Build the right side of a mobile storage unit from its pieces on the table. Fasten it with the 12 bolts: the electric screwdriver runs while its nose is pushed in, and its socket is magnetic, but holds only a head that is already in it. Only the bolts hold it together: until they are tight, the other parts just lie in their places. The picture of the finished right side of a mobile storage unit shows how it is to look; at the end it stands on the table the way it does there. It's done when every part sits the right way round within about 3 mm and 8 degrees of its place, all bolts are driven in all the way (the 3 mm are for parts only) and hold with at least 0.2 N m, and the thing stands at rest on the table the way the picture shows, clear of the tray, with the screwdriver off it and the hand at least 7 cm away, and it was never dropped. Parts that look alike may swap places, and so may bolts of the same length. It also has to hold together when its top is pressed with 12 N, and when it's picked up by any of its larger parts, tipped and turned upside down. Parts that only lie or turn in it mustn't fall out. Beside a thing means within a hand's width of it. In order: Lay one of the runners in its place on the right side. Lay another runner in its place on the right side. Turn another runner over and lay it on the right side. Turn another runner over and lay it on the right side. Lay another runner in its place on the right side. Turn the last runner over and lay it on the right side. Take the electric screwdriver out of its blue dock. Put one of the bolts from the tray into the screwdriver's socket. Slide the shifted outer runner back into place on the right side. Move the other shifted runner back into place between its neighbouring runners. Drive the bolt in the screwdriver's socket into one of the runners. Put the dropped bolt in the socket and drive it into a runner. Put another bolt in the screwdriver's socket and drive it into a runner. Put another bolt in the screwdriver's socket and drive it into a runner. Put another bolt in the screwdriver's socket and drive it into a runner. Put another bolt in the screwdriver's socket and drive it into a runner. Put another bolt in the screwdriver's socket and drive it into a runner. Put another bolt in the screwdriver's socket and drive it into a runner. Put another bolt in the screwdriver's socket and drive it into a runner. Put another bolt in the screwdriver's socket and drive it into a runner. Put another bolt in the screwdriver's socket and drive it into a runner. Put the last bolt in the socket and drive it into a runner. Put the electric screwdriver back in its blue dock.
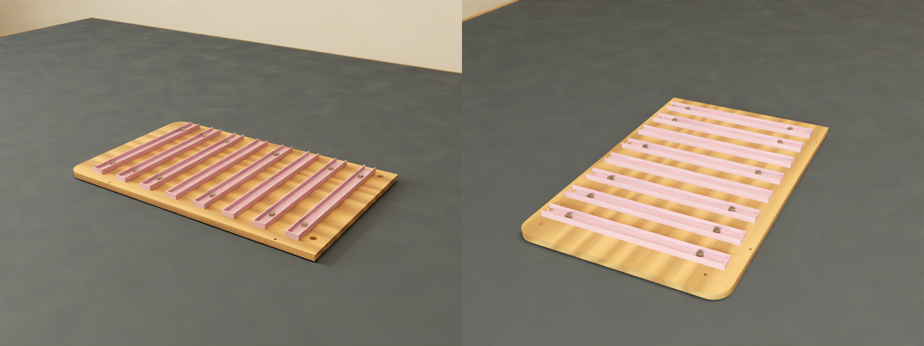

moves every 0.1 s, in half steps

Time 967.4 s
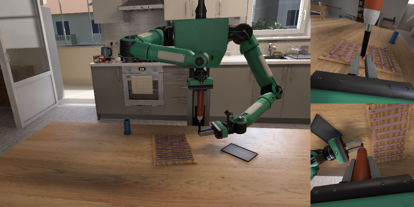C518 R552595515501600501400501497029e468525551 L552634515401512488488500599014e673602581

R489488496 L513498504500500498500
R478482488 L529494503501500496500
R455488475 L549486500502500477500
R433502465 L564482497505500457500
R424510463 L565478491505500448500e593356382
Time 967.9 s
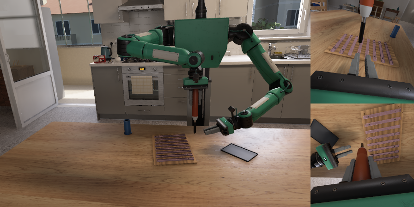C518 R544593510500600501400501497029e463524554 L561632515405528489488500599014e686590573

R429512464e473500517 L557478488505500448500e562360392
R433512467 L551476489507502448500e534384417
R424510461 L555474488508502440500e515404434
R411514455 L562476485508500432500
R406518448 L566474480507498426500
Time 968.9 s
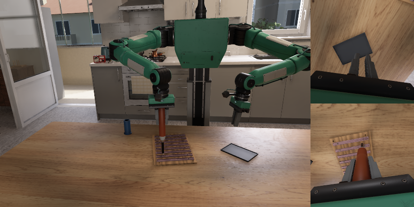C518 R503607486500600501400500497029e452529561 L596619505488599497488501599014e688545539

R489512496 L594476481505500473500
L586484483
L565492489
L541496493
L518498497
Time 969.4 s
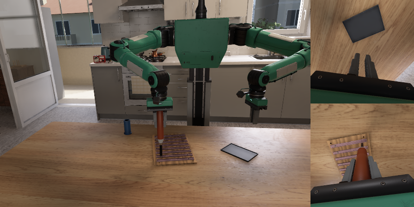C518 R502608486499600501400499497029e453530561 L615615501499600499488501599014e696540543

hold
L500498502500500498500
hold
hold
hold
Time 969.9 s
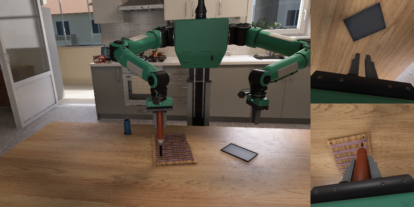C518 R502609486500600501400500497029e453530561 L616616501500600499488501599014e696540543

L498498502
hold
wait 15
R502500498
R503504495
R503506493
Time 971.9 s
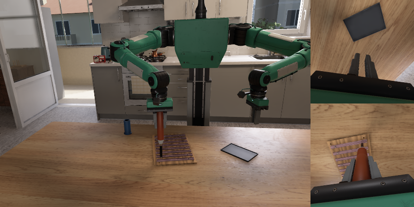C518 R502609485500600501400500497029e453531561 L616616501500600499488501599014e696540543

R503504493
R502502498
R500500502
hold
hold
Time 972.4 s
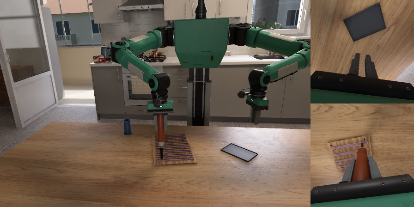C518 R503611484500600501400500497029e455531560 L616616501500600499488501599014e696540543

hold
R500496502
hold
hold
hold
hold
hold
hold
hold
hold
hold
hold
hold
hold
hold
hold
R498496502
hold
hold
hold
hold
hold
hold
hold
hold
hold
hold
hold
hold
hold
hold
hold
hold
hold
hold
R500496502
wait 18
R498498502
R498500502
R500502502
R500504502
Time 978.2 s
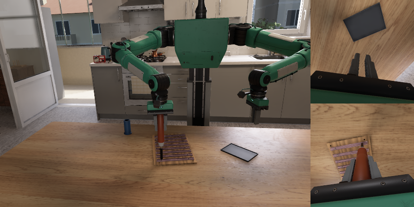C518 R503612483500600501400500497029e455532560 L616616501500600499488501599014e696540543

R500506502
R500506502
hold
hold
R498502502
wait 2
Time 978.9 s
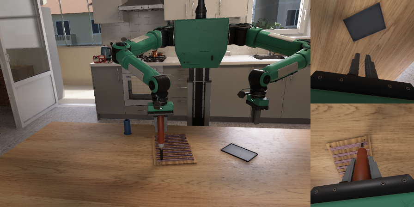C518 R503613483499600501400499497029e455533560 L616616501500600499488501599014e696540543

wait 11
R500504502
R500510502
R500512502
hold
hold
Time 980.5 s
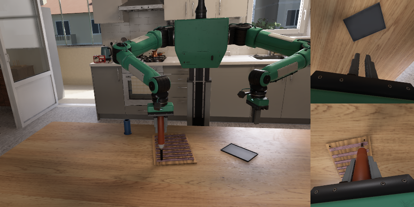C518 R503614483499600501400499497029e456533560 L616615501500600499488501599014e696540543

hold
hold
hold
R500508502
hold
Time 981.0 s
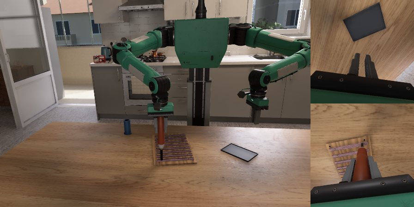C518 R503614483499600501400499497029e456533559 L616616501500600499488501599014e696540543

hold
hold
hold
R501506504
hold
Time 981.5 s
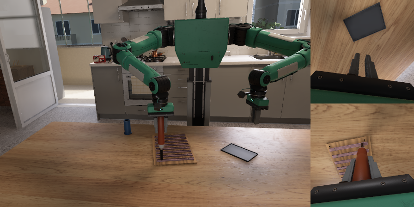C518 R503614483499600501400499497029e456533559 L616616501500600499488501599014e696540543

R499506504
R498506502
hold
hold
hold
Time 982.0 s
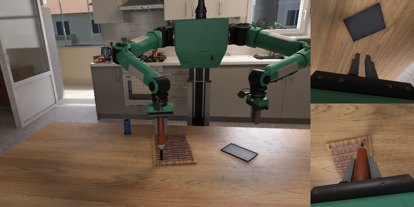C518 R503614483499600501400499497029e456533560 L616616501500600499488501599014e696540543

R501508504
hold
hold
hold
R498508502
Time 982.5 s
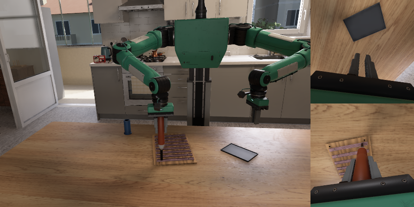C518 R503614483499600501400499497029e456533560 L616615501500600499488501599014e696540543

hold
hold
R500506502
hold
hold
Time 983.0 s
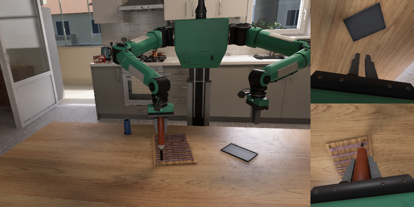C518 R503615483499600501400499497029e456533560 L616616501500600499488501599014e696540543

hold
hold
hold
hold
hold
